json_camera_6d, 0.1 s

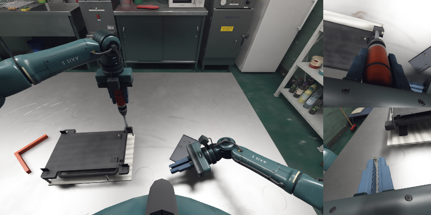R 42 222 562, -93 36 0, -26 -67 69, 6. L -153 -29 577, 0 72 69, 100 -5 5, 34. Base. Head 0 44. Camera 1385, 0 -72 -69
{"right": {"position": [0.042, 0.222, 0.562], "rotation": [-0.252, -0.646, -0.720, -0.259, -0.672, 0.693], "gripper": 0.006}, "left": {"position": [-0.153, -0.029, 0.577], "rotation": [-0.069, -0.691, 0.719, 0.998, -0.045, 0.052], "gripper": 0.034}, "base": [0.000, 0.000, 0.000], "head": [0.001, 0.767]}

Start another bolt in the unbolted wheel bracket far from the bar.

{"right": {"position": [0.042, 0.222, 0.562], "rotation": [-0.252, -0.646, -0.721, -0.259, -0.673, 0.693], "gripper": 0.005}, "left": {"position": [-0.153, -0.032, 0.574], "rotation": [-0.069, -0.693, 0.718, 0.998, -0.044, 0.053], "gripper": 0.024}, "base": [0.000, 0.000, 0.000], "head": [0.001, 0.766]}
